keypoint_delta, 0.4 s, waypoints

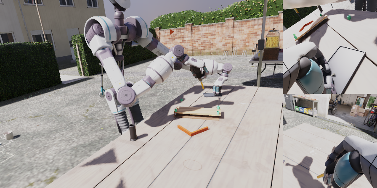R 377 325 1288, 22 92 34, 89 -5 -46, 22, tips 22 37 153, 33 77 154, 8 81 153. L 616 590 1578, -8 100 0, 67 5 74, 2, tips 24 -42 133, 27 -75 135, 9 -54 93. Base. Camera 1352, -3 31 95, 99 11 0

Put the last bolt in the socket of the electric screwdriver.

R500499500512499493486500507t500525492i499492498m499481491 L498496503497500497504500502t500497499i500502499m500500498 B500500500
